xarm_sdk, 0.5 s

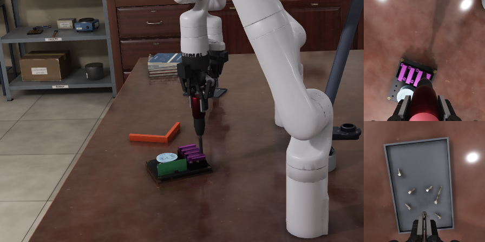R 321 -649 811, 0 0 -100, -42 -91 0, 1. L 326 7 964, 0 -2 -100, -71 70 -1, 38. Camera 175 1571 1524, 12 -92 -36, -99 -10 -7
right.set_servo_cartesian([320.7, -649.2, 810.5, -179.8, -0.1, -24.9])
right.set_gripper_position(15)
left.set_servo_cartesian([325.6, 7.2, 964.3, -179.4, -0.8, -134.6])
left.set_gripper_position(374)

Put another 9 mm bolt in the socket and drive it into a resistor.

right.set_servo_cartesian([323.5, -618.9, 814.0, -177.4, 2.1, -17.4])
right.set_gripper_position(0)
left.set_servo_cartesian([324.8, 8.3, 955.3, -179.6, -1.1, -134.6])
left.set_gripper_position(276)
